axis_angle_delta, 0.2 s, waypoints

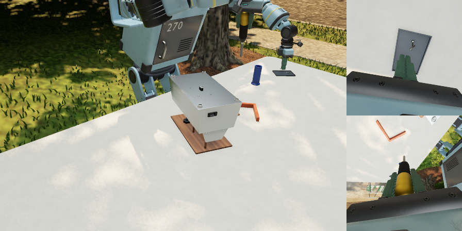R 476 -50 397, -25 44 -86, -87 -49 0, 31. L 350 615 35, 5 3 -100, 73 -68 1, 2. Base. Camera 1072 -947 620, -63 59 -51, 67 74 1

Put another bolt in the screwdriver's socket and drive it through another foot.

right position: 0.0 0.0 0.1; rotation: 0.99 0.15 0.02 0.1; gripper: 0.0
left position: 0.4 -2.5 3.2; rotation: -0.02 -0.14 -0.99 16.3; gripper: 0.0
base: 0.0 0.0 0.0
